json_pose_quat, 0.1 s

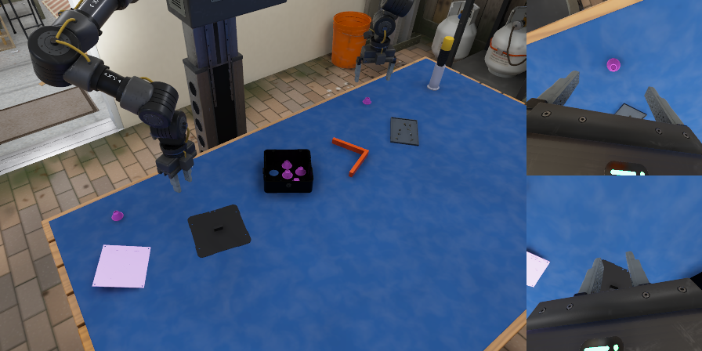R 403 -392 93, 0 0 -100, -43 90 0, 38. L 329 439 112, 0 -1 -100, 50 87 -1, 110. Base. Camera 1181 -625 873, -60 39 -70, 56 83 -2
{"right": {"position": [0.403, -0.392, 0.093], "rotation": [0.001, 0.219, -0.976, -0.002], "gripper": 0.038}, "left": {"position": [0.329, 0.439, 0.112], "rotation": [0.001, -0.256, -0.967, 0.004], "gripper": 0.110}, "base": [0.000, 0.000, 0.000]}

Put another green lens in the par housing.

{"right": {"position": [0.383, -0.441, 0.095], "rotation": [0.001, 0.278, -0.960, -0.002]}}
